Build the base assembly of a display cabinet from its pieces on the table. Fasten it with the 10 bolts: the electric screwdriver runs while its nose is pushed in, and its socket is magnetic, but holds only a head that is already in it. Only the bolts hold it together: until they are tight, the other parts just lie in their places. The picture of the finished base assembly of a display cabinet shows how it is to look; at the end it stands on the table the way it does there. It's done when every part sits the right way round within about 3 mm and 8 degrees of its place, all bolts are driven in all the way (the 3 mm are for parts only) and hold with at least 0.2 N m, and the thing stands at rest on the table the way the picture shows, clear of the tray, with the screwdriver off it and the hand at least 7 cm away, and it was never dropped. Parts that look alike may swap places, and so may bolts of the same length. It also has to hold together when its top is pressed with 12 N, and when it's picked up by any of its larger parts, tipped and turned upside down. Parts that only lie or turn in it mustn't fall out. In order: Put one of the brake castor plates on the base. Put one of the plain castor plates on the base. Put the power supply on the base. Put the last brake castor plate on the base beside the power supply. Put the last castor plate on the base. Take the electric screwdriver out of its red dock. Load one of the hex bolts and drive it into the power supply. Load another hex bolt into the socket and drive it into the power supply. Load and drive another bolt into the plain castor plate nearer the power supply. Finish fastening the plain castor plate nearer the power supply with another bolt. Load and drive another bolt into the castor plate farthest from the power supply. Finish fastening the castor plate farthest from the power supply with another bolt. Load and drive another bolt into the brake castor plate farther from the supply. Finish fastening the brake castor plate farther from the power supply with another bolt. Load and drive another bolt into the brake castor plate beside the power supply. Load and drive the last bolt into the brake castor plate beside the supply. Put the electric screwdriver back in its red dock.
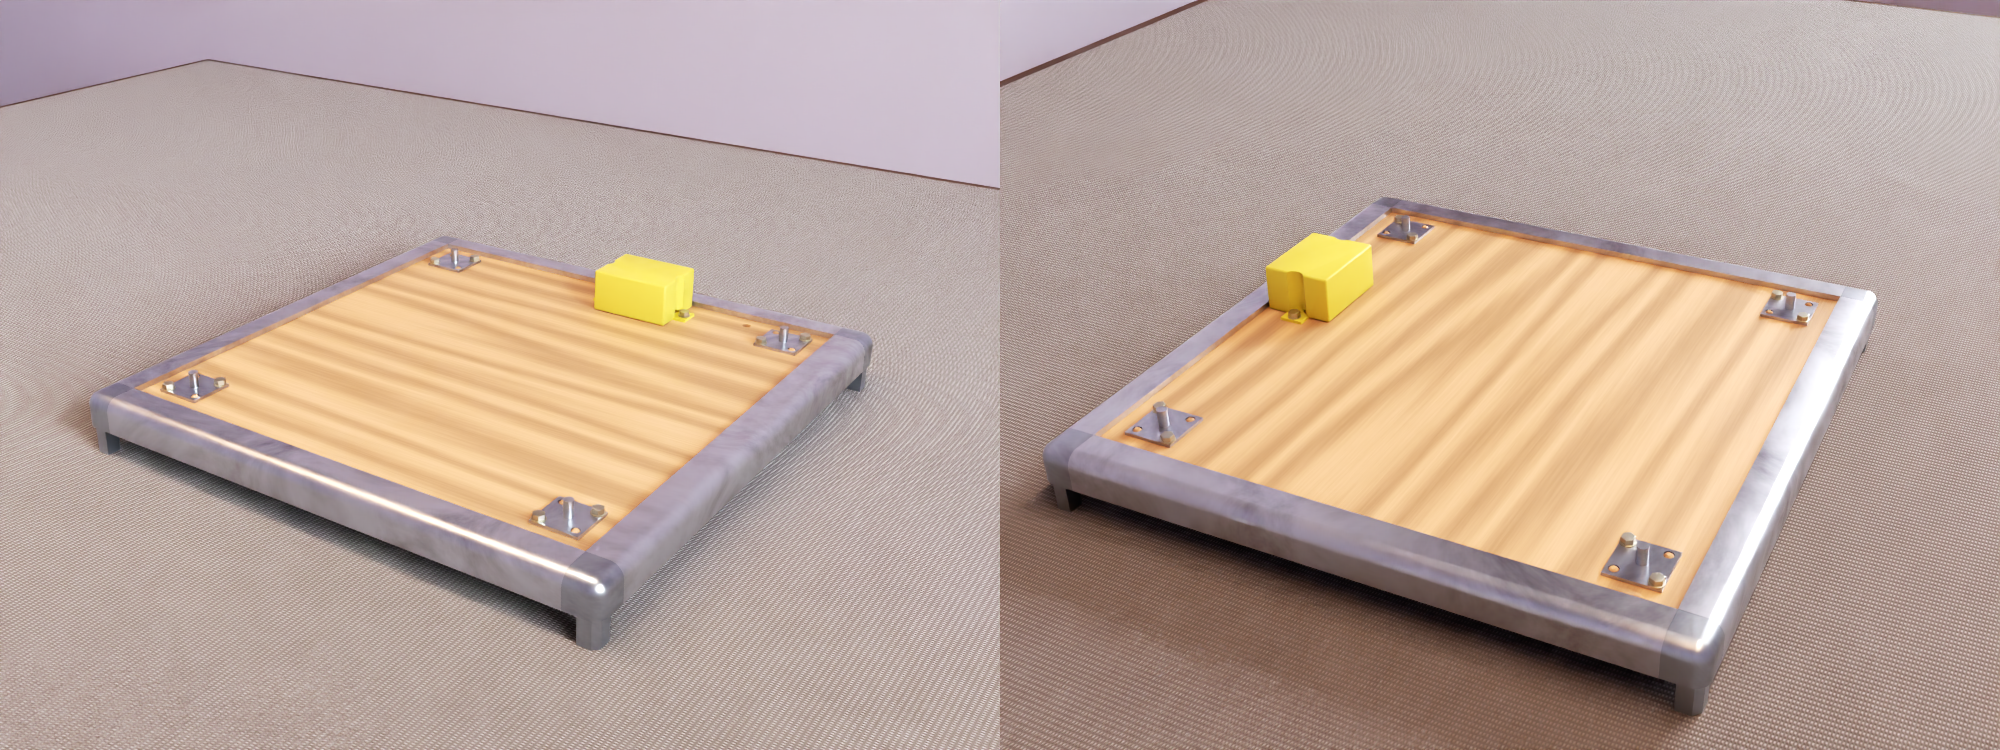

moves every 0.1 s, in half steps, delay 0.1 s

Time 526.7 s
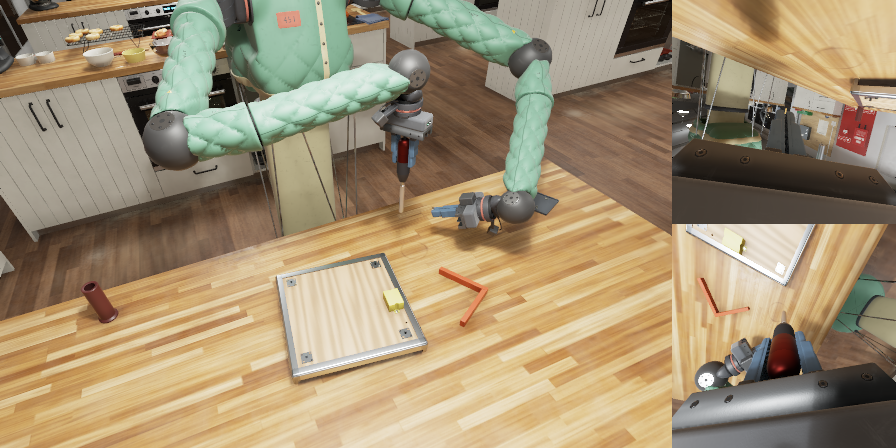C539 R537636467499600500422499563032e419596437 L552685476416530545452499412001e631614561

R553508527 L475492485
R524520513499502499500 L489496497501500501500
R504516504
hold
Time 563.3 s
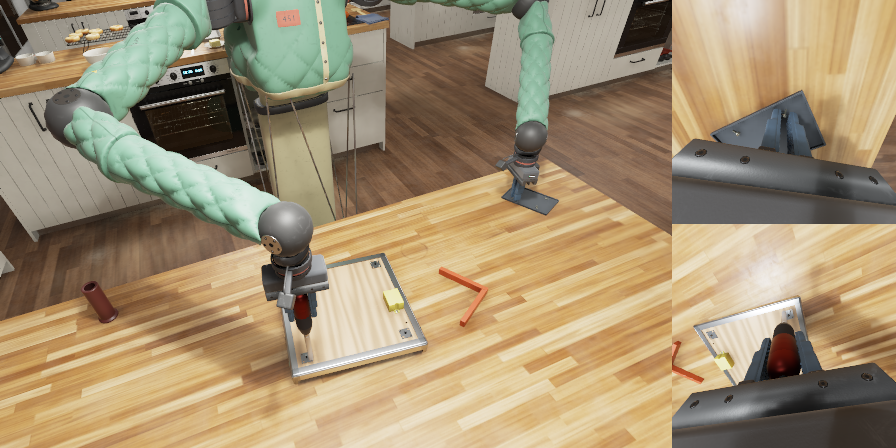C539 R475663374500600500402500480032e367583439 L632710522501600499489501599010e650585628

L500500503
hold
L500498500501500499497
hold
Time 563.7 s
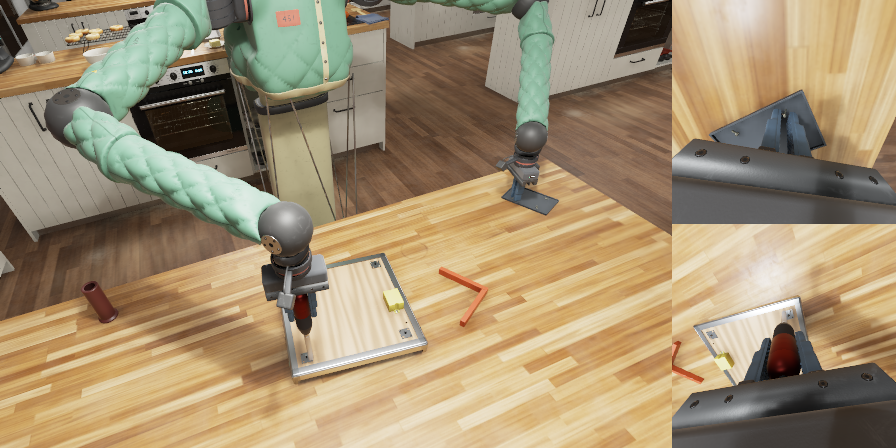C539 R475663374500600500402500480032e367583439 L633710522502600500489501599006e650585627

hold
L499498501
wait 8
L499496501
L499490501
L500484506
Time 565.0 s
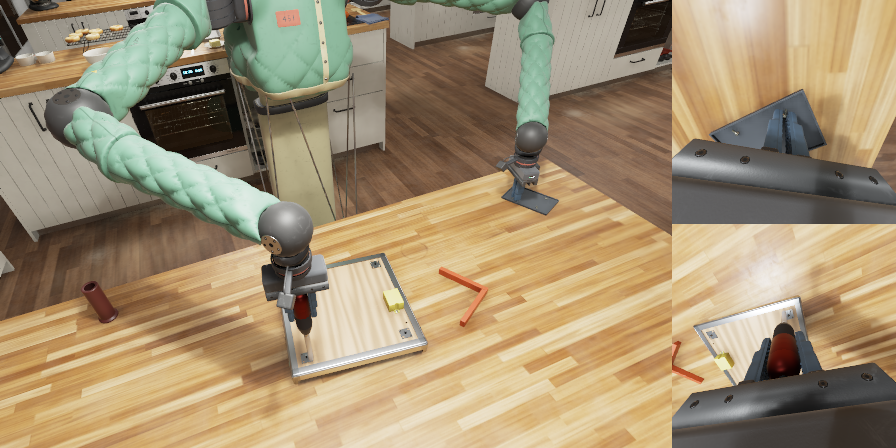C539 R475663374500600500402500480032e368583439 L633709522502600500489500599006e650585628

L510484513
L515490519
L510502513
L501510507
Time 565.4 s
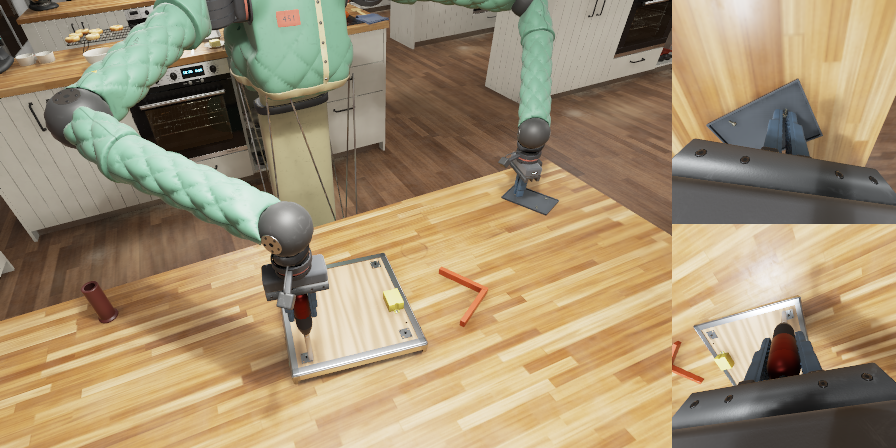C539 R475663374500600500402500480032e367583439 L635708525502600500489500599006e650583630

L499508501
hold
hold
hold
hold
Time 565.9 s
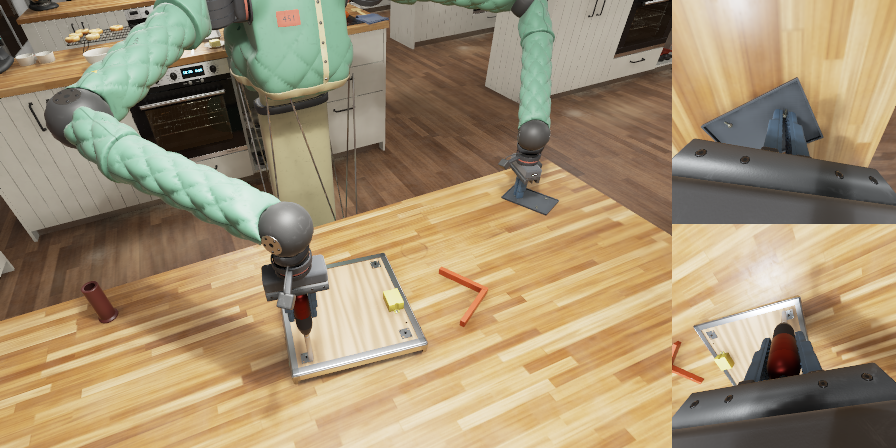C539 R475663374500600500402500480032e368583439 L635710525502600500489500599006e650584630

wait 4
L497496500500502500505
hold
L499496501500500500500
hold
hold
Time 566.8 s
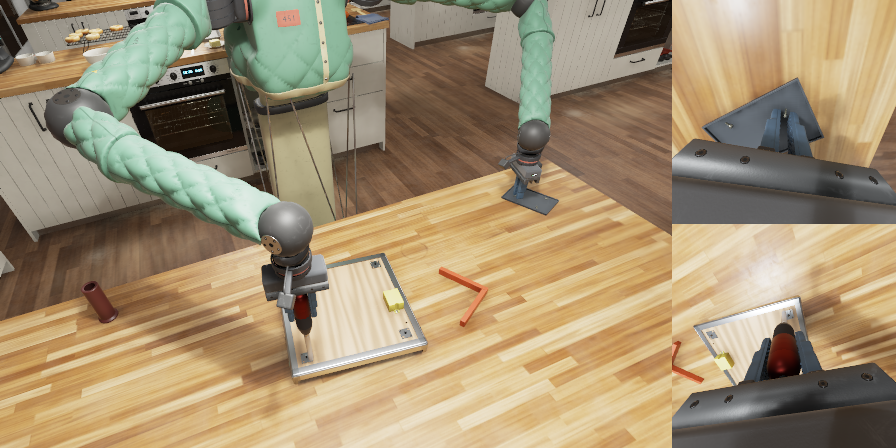C539 R475663374500600500402500480032e367583439 L636710525502600500489500599011e650584630

L497490503
L497482503
L494470500500500500503
L487460498
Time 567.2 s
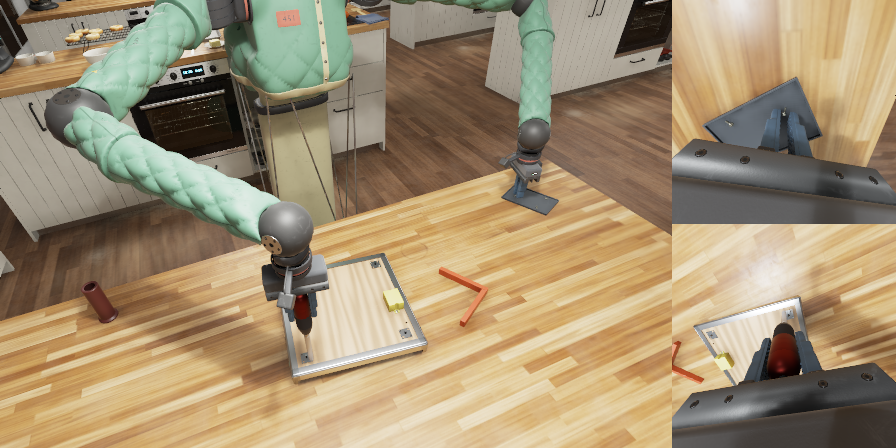C539 R475663374500600500402500480032e367583439 L635708525502600500489500599011e650583631

L477460499
L473468501500500500496
L482480501
L492490500
